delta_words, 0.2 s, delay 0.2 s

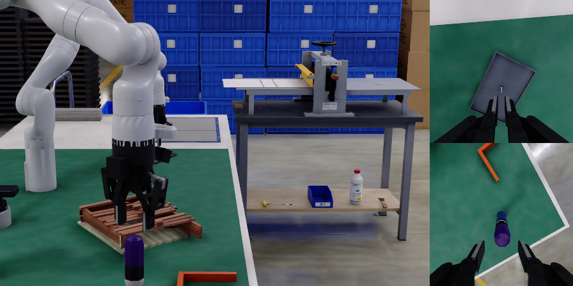R -144 416 1115, -2 100 -1, 83 1 -55, 56. L -222 601 2423, 0 100 0, 100 0 -5, 11. Camera 669, 0 24 97, 100 0 0

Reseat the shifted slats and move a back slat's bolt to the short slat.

R right 1 up 31 near 2 tipaway 0 L up 6 tipaway 0
